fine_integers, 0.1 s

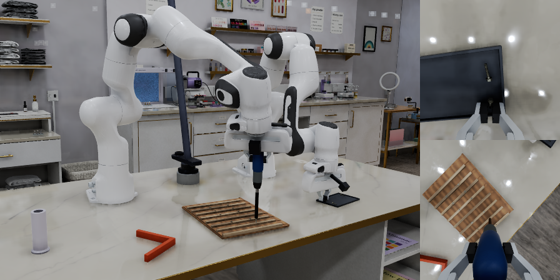R 576 -89 226, -22 26 -94, 76 65 0, 34. L 499 305 16, 0 0 -100, -1 -100 0, 5. Camera 1574 -923 509, -82 54 -17, 55 84 1
57591,-8856,22612,-11818,-25520,-2118,3421,49877,30467,1562,31406,-188,-1,549

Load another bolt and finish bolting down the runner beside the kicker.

57592,-8848,22614,-11814,-25522,-2103,36,49884,30462,1569,31406,-190,0,774
